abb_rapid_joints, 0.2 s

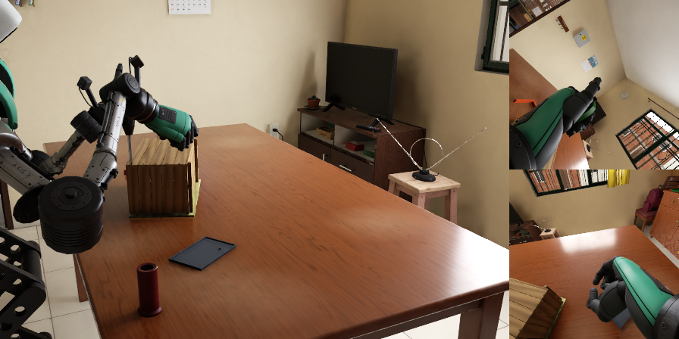R joints 53 51 -38 135 45 -80 101, 481 -78 276, 20 64 -74, 93 -37 -6, 0, tips 18 36 106, 18 58 108, 6 44 74, -10 40 66, -21 39 59. L joints 28 19 -49 130 -81 -97 140, 465 164 375, 97 11 22, 15 -98 -16, 0, tips 66 -95 79, 21 -37 81, 6 -28 70, -11 -29 70, -29 -44 76. Torso joints 233. Base. Camera 156 -1243 582, 39 87 -30, 91 -41 0
T_ROB_R: MoveAbsJ [53.3,51.1,-38.3,134.8,44.6,-79.6,100.6], vmax, fine, tool0;
T_ROB_R: g_MoveTo 0.0;
T_ROB_R: Set_thumb [17.5,36.2,106.2];
T_ROB_R: Set_index [18.3,58.2,107.8];
T_ROB_R: Set_middle [6.3,43.6,73.9];
T_ROB_R: Set_ring [-9.9,40.0,66.1];
T_ROB_R: Set_little [-21.4,39.3,59.2];
T_ROB_L: MoveAbsJ [28.3,18.9,-48.5,130.4,-80.8,-97.2,140.4], vmax, fine, tool0;
T_ROB_L: g_MoveTo 0.0;
T_ROB_L: Set_thumb [66.4,-94.8,79.0];
T_ROB_L: Set_index [21.2,-36.6,81.3];
T_ROB_L: Set_middle [5.5,-28.1,69.8];
T_ROB_L: Set_ring [-10.5,-28.8,70.2];
T_ROB_L: Set_little [-28.6,-43.6,75.6];
Set_torso [233.2];
Set_base [0.0,0.0,0.0];

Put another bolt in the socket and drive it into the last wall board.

T_ROB_R: MoveAbsJ [51.8,51.5,-41.2,132.0,41.7,-77.9,97.0], vmax, fine, tool0;
T_ROB_R: Set_thumb [17.5,36.7,106.2];
T_ROB_R: Set_index [18.2,57.2,107.8];
T_ROB_R: Set_middle [6.1,43.6,73.6];
T_ROB_R: Set_ring [-9.9,40.0,65.6];
T_ROB_R: Set_little [-21.1,39.3,58.6];
T_ROB_L: MoveAbsJ [27.8,18.9,-48.5,130.1,-80.6,-97.4,140.8], vmax, fine, tool0;
T_ROB_L: Set_thumb [64.0,-95.6,79.8];
T_ROB_L: Set_index [21.3,-36.0,77.8];
T_ROB_L: Set_middle [5.5,-30.3,65.6];
T_ROB_L: Set_ring [-10.6,-30.4,66.5];
T_ROB_L: Set_little [-28.7,-43.3,74.7];
Set_base [-0.1,0.0,0.0];
